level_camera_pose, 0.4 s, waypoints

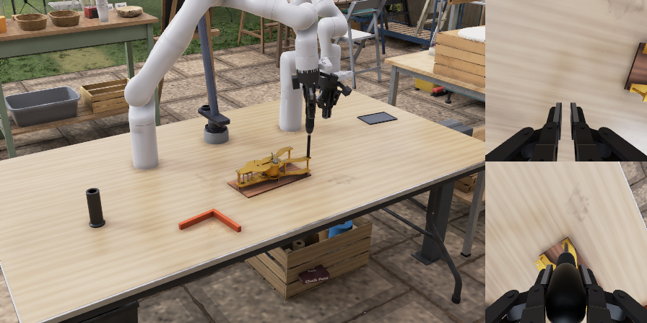R 221 628 1688, 11 99 1, 2 1 -100, 34. L 307 705 1872, 0 100 0, -73 0 -68, 11. Camera 876, 0 44 90, 100 1 0
R555657672511599501502501400034 L577676718500600500427500432011

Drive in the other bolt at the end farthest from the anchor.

R554651673512599501502501400024
